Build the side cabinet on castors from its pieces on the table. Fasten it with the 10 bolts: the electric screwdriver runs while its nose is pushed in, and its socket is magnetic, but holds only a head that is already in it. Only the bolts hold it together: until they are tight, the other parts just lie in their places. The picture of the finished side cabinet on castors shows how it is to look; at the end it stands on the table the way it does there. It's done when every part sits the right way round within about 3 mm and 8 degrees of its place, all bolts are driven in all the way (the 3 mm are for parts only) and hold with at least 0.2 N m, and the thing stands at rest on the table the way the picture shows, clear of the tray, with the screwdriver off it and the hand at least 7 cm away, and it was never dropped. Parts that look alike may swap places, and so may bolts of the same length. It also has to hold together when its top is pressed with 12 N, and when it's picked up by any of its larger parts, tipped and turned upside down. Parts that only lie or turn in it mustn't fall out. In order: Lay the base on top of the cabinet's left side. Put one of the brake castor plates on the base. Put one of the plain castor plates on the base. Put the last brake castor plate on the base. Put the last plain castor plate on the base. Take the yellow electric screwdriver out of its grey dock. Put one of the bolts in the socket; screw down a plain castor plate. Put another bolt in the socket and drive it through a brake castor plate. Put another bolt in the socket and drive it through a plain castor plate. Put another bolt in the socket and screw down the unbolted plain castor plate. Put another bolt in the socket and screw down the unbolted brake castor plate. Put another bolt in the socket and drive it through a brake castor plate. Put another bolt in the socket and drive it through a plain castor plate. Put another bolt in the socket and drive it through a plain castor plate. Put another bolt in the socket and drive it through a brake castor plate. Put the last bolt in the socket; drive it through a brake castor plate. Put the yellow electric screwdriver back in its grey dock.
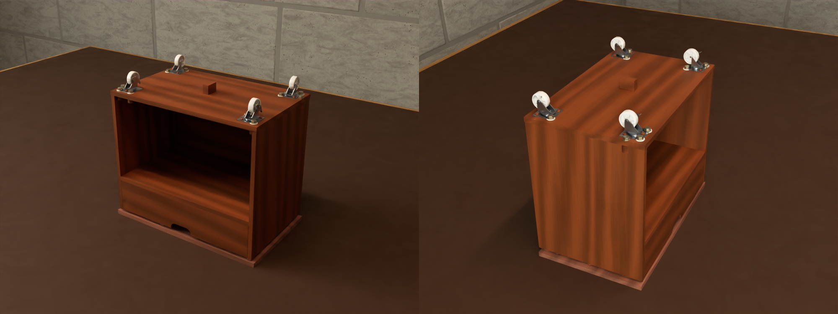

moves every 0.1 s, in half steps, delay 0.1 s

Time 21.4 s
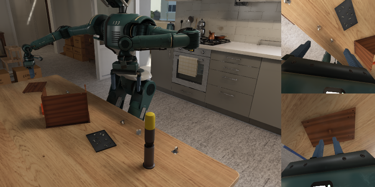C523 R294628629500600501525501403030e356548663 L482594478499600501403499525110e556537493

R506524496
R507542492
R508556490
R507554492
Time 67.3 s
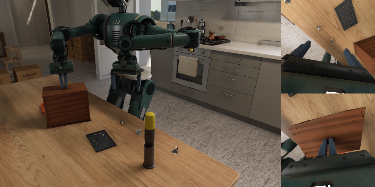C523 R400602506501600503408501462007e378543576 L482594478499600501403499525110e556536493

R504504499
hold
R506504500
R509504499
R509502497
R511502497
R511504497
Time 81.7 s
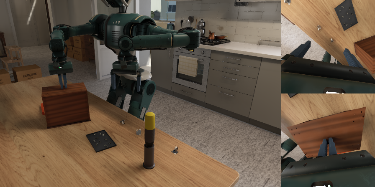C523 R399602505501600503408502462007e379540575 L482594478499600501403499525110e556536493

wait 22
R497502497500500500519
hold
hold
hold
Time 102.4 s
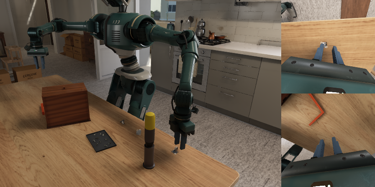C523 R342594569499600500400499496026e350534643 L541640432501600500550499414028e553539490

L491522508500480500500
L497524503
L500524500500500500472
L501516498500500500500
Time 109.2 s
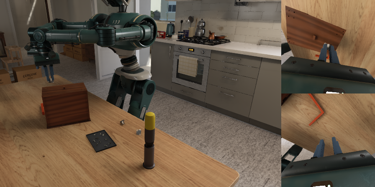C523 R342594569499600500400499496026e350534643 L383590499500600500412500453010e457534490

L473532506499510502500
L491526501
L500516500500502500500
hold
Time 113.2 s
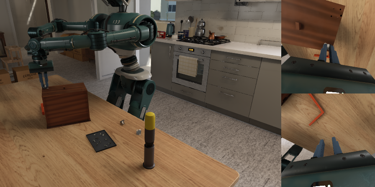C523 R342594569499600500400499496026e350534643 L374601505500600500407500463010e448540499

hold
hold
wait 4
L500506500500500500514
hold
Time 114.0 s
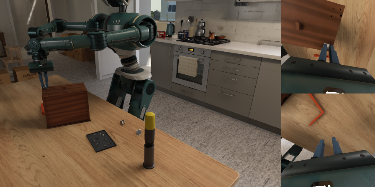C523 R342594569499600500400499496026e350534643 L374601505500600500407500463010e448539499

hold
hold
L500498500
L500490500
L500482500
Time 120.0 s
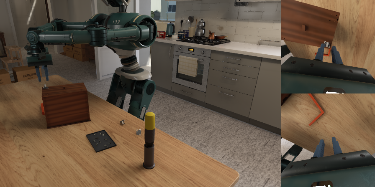C523 R342594569499600500400499496026e350534643 L375591503500600500407500463024e449535498

L503456499
L500466500
L499480502
hold
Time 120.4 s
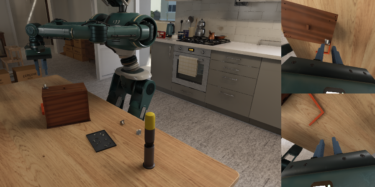C523 R342594569499600500400499496026e350534643 L375583503500600500407500463024e449531498

L500498500
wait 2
R500498500 L500498500
R500488500e500488500 L500488500e500484500
R500472500e500472500 L500472500e500468500
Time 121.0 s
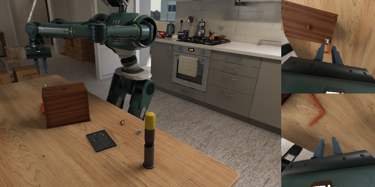C523 R342594569499600500400499496026e350534643 L375582503500600500407500463024e449530498

R500462500e500460500 L500462500e500460500
R500464500e500462500 L500464500e500462500
R500474500 L500474500
R500490500
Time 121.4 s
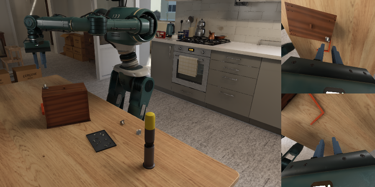C523 R342586569499600500400499496026e350527643 L375574503500600500407500463024e449522498

hold
hold
hold
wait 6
L503498499500498500520
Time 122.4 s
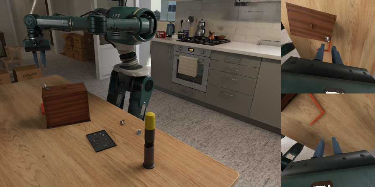C523 R342585569499600500400499496026e350526643 L375574503500600500407500463024e449522498

L511490493500496500500
L524486485500494500500
L548500470500486500500
L571516458500480500500
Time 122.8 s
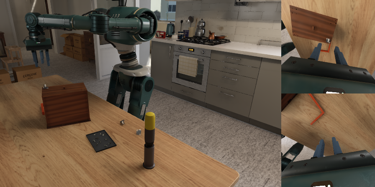C523 R342585569499600500400499496026e350526643 L379572501500600499409500459044e452521495

L579530453500480500500
L578536454500478500500
L578542456501478498500e577514458
L580548457503478499500
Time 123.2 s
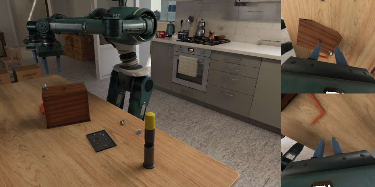C523 R342585569499600500400499496026e350526643 L396579491499600499417499444044e468523483

L579548459500478500500
L578548461500478500500
L577546460500478500500
L579548459501478498500
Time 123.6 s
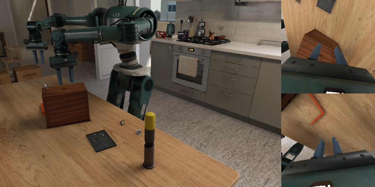C523 R342585569499600500400499496026e350526643 L414590482500600499428499431044e486527476

L582546462501478498500
L585546467500478500500
L585546472500478500500
L584546475500478500500
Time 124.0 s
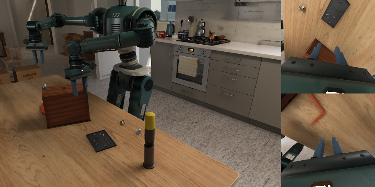C523 R342585569499600500400499496026e350526643 L432600474500600499440499420044e503531474

L587548480500478500500
L590548484500478500500
L592548484500478500500
L591548486500478500500
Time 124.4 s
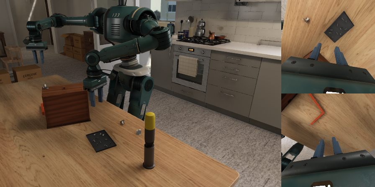C523 R342585569499600500400499496026e350526643 L451611470500600499455499411044e521534476

L590548490501478498500
L589546494501480498500
L588546496500478500500
L587548497500478500500
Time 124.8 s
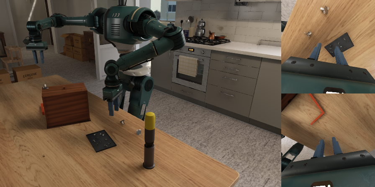C523 R342585569499600500400499496026e350526643 L471621468500600499470500405044e536534481

L587548499500478500500
L587546499500478500500
L585544499500480500500
L579540497500480500500
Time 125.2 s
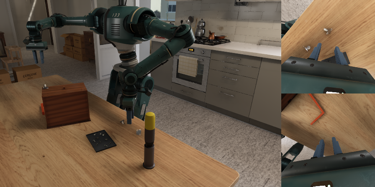C523 R342585569499600500400499496026e350526643 L490631468500600499487499401044e547533486

L560530497500486500500
L540520499500492500500
L519510500500496500500
hold
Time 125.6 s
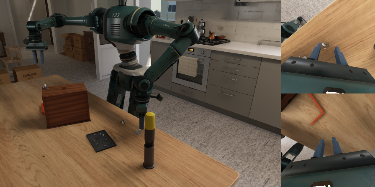C523 R342585569499600500400499496026e350526643 L502637467500600499496499400044e552531490

hold
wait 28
L500500500500500500482
L499500504498512499500
L498500506494530500500
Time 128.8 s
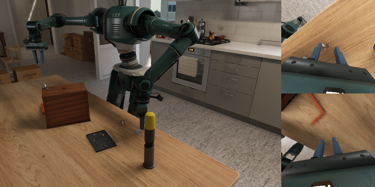C523 R342585569499600500400499496026e350526643 L502637467500600499495499400038e552531490

L499500508491550501500
L501500511489564501500
L498500512488572498500
L496502511486574497500
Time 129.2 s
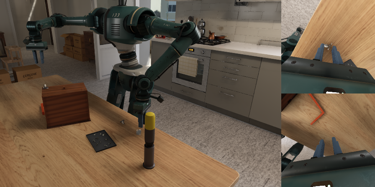C523 R342585569499600500400499496026e350526643 L502637469499600492456493411026e553530491

L496500511487574496500
L496498511485574493500
L496500511485572493500
L496500513486572491500
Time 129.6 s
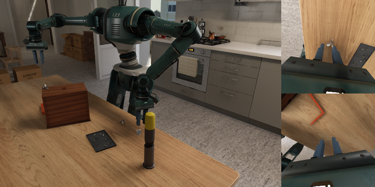C523 R342585569499600500400499496026e350526643 L501637472495599483414488450026e555530492

L496502511485572489500
L497506509484572486500
L497508508484568486500
L499510504484562486500
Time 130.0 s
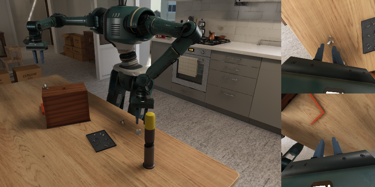C523 R342585569499600500400499496026e350526643 L500638474493597475400493504026e555530492

L498510499489546490500
L499510497494526494500
L499506497497512497500
hold
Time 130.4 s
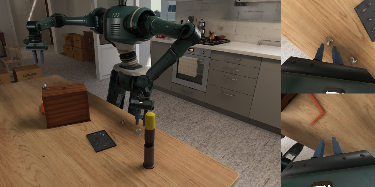C523 R342585569499600500400499496026e350526643 L499640474491595470406501533026e554531491

hold
hold
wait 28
L501504498
L499508496
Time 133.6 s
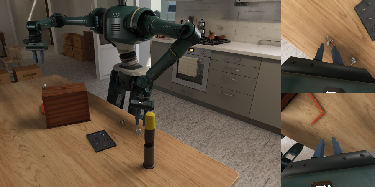C523 R342585569499600500400499496026e350526643 L499640474491595470406502534026e554532491

L501508496
L501508498
L501510498
L499510497
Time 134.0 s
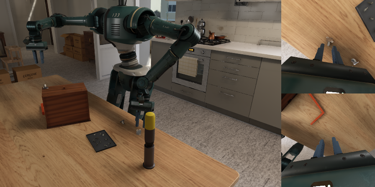C523 R342585569499600500400499496026e350526643 L499642473491595470406502534026e553532491

L499508497
L501508496
L501508496
L501508496
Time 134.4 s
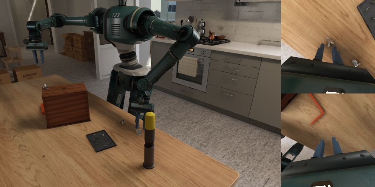C523 R342585569499600500400499496026e350526643 L499644472491595471406502534026e552534490

L499510496
L499510497
L499510497
L499510497
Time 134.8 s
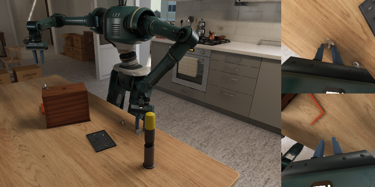C523 R342585569499600500400499496026e350526643 L499646472491595470406502534026e551535489

L498508499
L500504500
L500502500
L498502499
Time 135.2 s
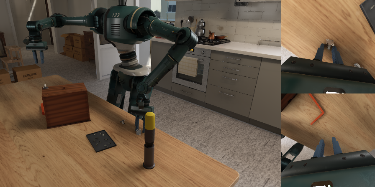C523 R342585569499600500400499496026e350526643 L499648471491595470406502534026e550536489

hold
hold
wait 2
L501500498500500500474
hold
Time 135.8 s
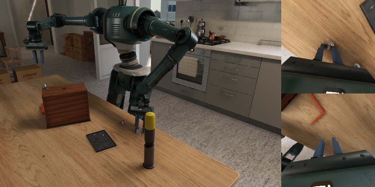C523 R342585569499600500400499496026e350526643 L499648471491595470406502534026e550536489

hold
hold
hold
hold
